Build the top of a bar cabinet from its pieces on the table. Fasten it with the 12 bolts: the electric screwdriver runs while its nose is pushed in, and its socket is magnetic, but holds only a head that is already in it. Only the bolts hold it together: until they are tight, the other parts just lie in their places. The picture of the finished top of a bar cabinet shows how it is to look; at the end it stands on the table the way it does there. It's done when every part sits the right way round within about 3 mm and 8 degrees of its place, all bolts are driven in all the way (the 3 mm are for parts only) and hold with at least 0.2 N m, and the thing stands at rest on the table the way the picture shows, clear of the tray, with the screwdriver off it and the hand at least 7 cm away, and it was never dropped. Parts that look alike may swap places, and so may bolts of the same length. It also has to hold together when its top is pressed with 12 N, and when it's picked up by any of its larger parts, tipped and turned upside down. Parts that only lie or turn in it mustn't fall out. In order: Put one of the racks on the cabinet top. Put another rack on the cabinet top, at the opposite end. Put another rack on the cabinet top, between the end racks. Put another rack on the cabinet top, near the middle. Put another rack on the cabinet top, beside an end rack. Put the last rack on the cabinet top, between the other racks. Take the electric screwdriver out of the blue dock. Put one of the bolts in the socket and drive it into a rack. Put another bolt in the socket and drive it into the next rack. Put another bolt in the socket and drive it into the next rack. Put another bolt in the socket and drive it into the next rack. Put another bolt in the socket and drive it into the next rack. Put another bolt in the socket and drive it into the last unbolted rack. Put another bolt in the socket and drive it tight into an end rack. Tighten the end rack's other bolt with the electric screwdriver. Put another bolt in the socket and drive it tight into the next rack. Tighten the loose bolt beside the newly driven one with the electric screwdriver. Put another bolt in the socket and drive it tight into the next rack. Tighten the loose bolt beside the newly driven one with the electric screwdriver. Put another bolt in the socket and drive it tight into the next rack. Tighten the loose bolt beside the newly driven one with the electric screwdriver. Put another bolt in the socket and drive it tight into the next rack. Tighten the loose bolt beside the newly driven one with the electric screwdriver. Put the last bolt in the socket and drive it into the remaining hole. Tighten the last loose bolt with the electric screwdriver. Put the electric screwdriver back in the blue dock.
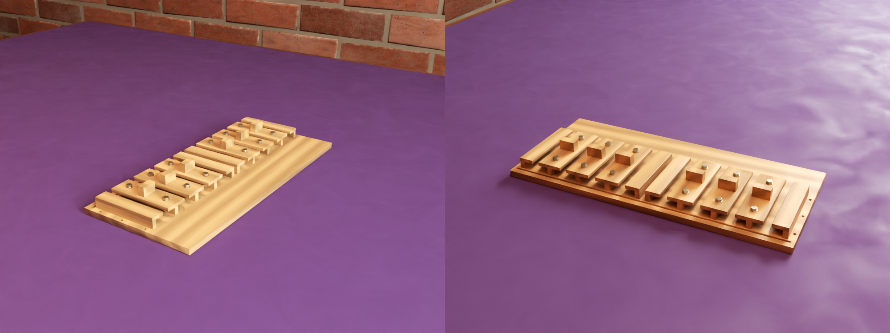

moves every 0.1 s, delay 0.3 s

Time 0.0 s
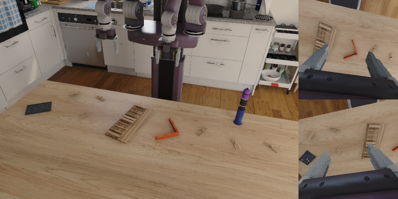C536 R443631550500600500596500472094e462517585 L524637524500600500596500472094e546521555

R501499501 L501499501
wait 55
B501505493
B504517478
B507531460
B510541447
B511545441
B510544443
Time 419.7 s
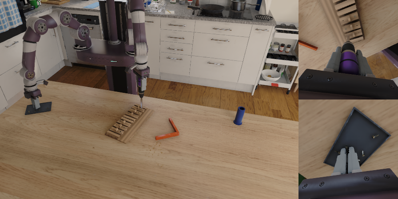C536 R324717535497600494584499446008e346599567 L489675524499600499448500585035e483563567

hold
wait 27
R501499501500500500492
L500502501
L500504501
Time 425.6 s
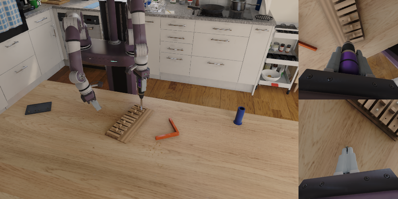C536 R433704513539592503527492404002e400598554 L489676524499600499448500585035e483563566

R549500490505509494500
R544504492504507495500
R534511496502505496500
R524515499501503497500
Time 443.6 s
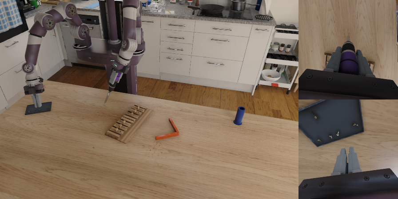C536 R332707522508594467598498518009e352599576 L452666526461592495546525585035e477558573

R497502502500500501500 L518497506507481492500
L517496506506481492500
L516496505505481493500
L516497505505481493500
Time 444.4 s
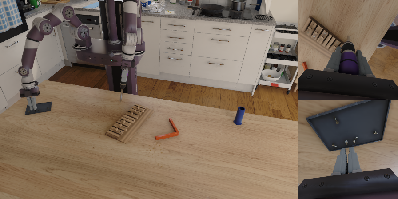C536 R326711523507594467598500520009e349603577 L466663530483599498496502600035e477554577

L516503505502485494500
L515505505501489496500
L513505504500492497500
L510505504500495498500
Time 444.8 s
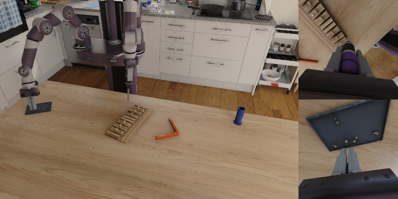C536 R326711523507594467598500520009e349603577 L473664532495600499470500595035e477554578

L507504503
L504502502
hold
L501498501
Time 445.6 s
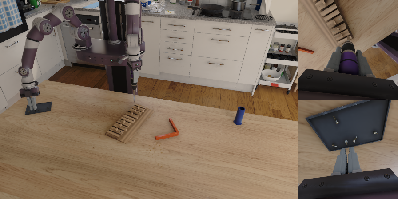C536 R326711523507594467598500520009e349603577 L479667534499600499460500592035e478555576

hold
hold
hold
hold
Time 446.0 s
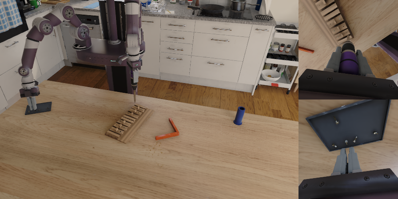C536 R326711523507594467598500520009e349603577 L479667534500600499460500592035e478555576

hold
hold
hold
hold
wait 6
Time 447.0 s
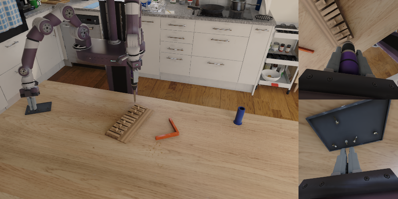C536 R326711523507594467598500520009e349603577 L479667534500600499460500592035e478555576

hold
hold
hold
hold
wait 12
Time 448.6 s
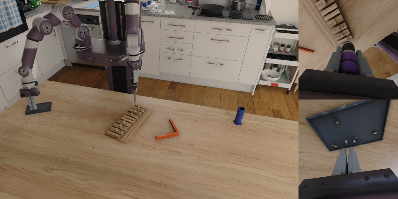C536 R326711523507594467598500520009e349603577 L479667534500600499460500592035e478555576

hold
hold
hold
hold
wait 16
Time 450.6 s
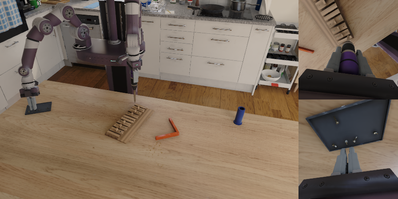C536 R326711523507594467598500520009e349603577 L479667534500600499460500592035e478555576

hold
hold
hold
hold
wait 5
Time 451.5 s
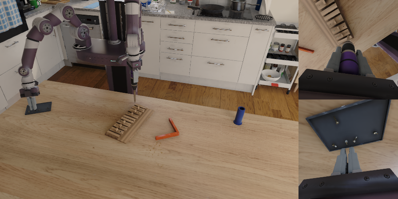C536 R326711523507594467598500520009e349603577 L479667534500600499460500592035e478555576

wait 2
R500500500 L500500499
R500502500500501500500 L499503498
R501503500 L499506496
R501503500500501500500 L499508494
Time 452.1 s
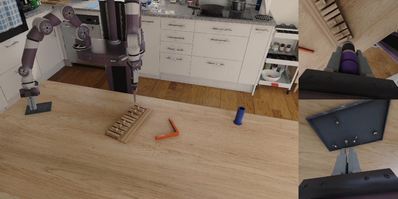C536 R326711523507594467598500520009e349603577 L479667534500600499460500592035e478555576

R501504500 L499507495
R500505500500501500500 L499505497
R500505501 L500503498
R500504501 L500503500
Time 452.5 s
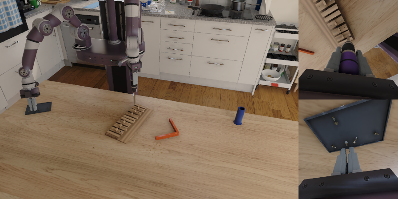C536 R326713523506594467598500519009e349605576 L478671531500600500460500592035e478557571

R500503500 L501502501
R501502500 L501501501
R501502501 L501500501
L500500501
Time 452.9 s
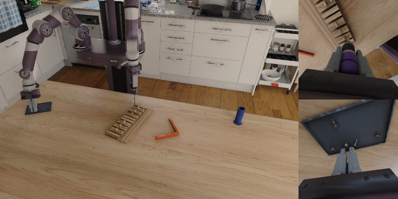C536 R326715522506594467598500518009e349607575 L478673530500600499460500592035e478558569

hold
R500500501
hold
hold
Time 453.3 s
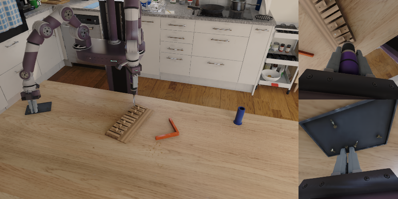C536 R326716522506594467598500518009e349607575 L478674530500600499460500592035e478558569

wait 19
L501499501
R500499502 L501501502
R500498502 L500502502
L500501501
L500500501
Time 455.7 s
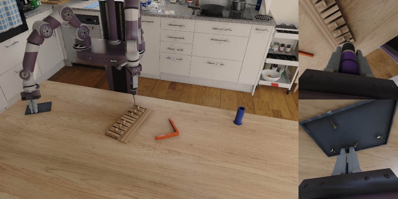C536 R326716522506594467598500518009e349607575 L478674530499600499460500592035e478558568

hold
hold
hold
hold
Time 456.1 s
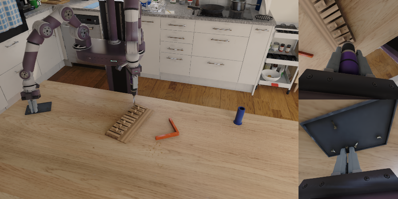C536 R326716523506594467598500518009e349607575 L478675530500600499460501592035e478559568

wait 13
R501500500
hold
R500499501
hold
hold
hold
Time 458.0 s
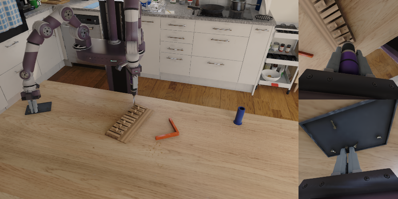C536 R326716523506594467598500518009e349607575 L478675530500600499460501592035e478559568

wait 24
R501499501499501500491
L500501501
R500499500500500500500 L501503501
L501504501
L500505501
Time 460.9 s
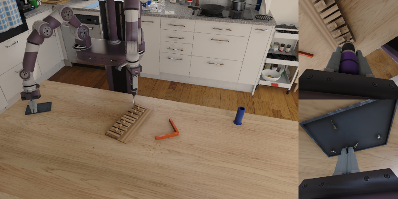C536 R326716523506594466599500517002e349607576 L478675530500600499460501592035e478559568

R501494501
R501486501 L501503501
R506479500501502499500
R514476499502504497500
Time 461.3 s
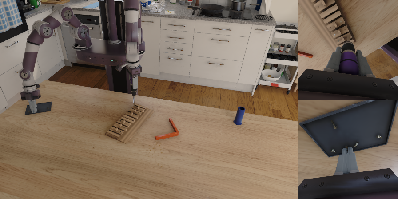C536 R326716523506594466598500517002e349607576 L478676530500600499460501592035e478559567

R529480497503508494500 L501503501
R543488495505512492500
R552494495506516490500
R556497495507517489500 L501503501
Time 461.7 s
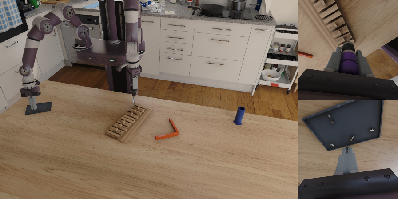C536 R330708522507594467599497513002e352599576 L478676530500600499460501592035e478559567

R558498496507517488500
R557498496507517488500
R557497495508518489500
R559497495509518489500 L500503502
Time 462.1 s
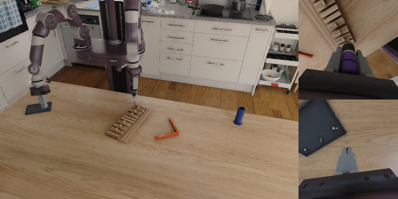C536 R351706520513596474598483489002e362594571 L478676530499600499460500592035e478560567

R559497494509517490500 L500503501
R559498493509517490500
R558499493509518490500
R558499495510518491500
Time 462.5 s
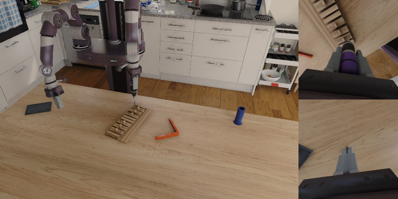C536 R375705518522596480588472462002e373592565 L478677530500600499460501592035e478560567

R558498495510518491500 L500503501
R558497493510518491500
R556497492510517491500
R555496492511517492500
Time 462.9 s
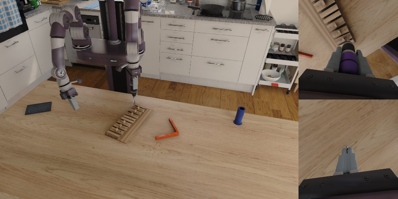C536 R400705515529595488571470436002e385592560 L478677530500600499460500592035e478560566

R555496491512517492500 L500503501
R555496490512517492500
R556497491512517493500 L500503501
R557497492512517493500
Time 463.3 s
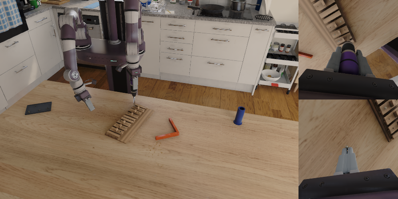C536 R423704512537593494549475416002e397596556 L478677530499600500460500592035e478560566

R555499492512516494500 L500503501
R551501493512515494500
R543507495509512495500
R533513497505508497500
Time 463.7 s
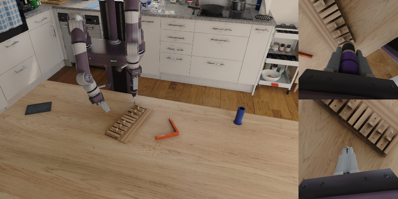C536 R447703508545589501525488404002e408602553 L478677530499600500460500592035e478560566

R522516499502504498500
R513516500 L500503501
R506513500
R501510500
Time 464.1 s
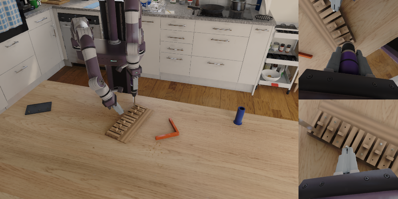C536 R463707506549587505510500401002e415612552 L478677530499600500460500592035e478560566

R499506500
R498504501
hold
hold
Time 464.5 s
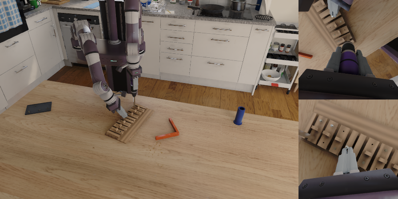C536 R466712506550586504510499400002e416616551 L478677530499600500460500592035e478560566

hold
L499502501500501500500
hold
hold
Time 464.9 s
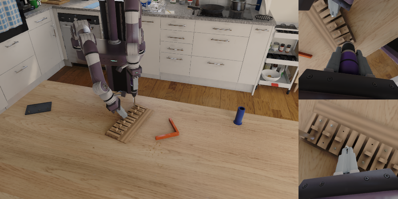C536 R466712506550586504510499400002e416616551 L478677530499600499460500591035e478560566

hold
hold
hold
hold
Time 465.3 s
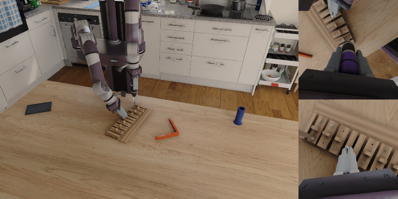C536 R466712506550586504510499400002e416616551 L478677530499600499460500592035e478560566

L500501501
L500498501
L501493501
L504485500500498500500
L509479498500495499500
L513479496500494499500
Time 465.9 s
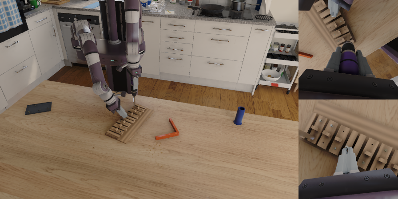C536 R466712506550586504510499400002e416616551 L478676531499600499460500592035e478559567

L516484495500494499500
L518488495500494499500
L517492495500494500500
L513495496500496500500
